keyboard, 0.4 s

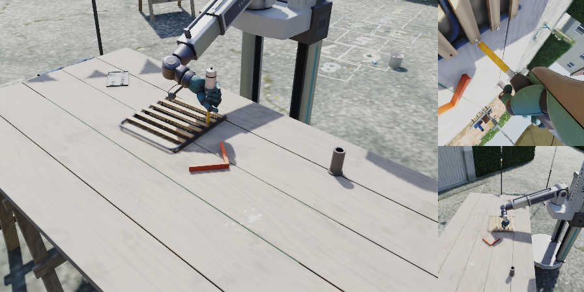R -4 721 1301, 35 18 -92, 87 31 39, 0, tips 37 66 101, 19 31 74, 6 29 74, -8 26 69, -21 27 70. Base. Camera 853, 1 56 83, 100 -1 0

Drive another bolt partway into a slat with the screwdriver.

> a5 r3 w4 k1 l3 index -2 0 0
